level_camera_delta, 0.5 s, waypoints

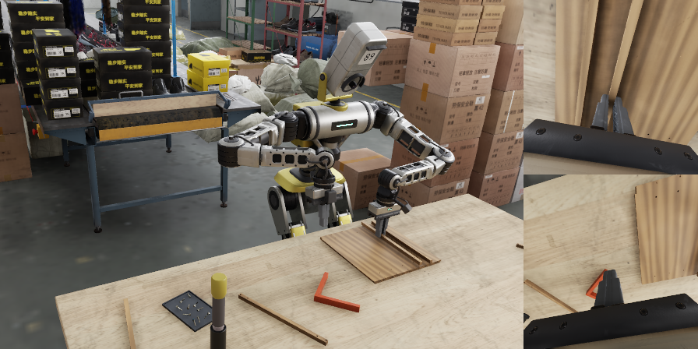R 231 746 1378, 7 99 -13, 88 0 48, 0. L 464 865 1537, -1 100 1, -88 0 -48, 10. Base. Camera 897, 2 39 92, 100 -5 0

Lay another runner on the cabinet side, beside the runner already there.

L501505499500500500490
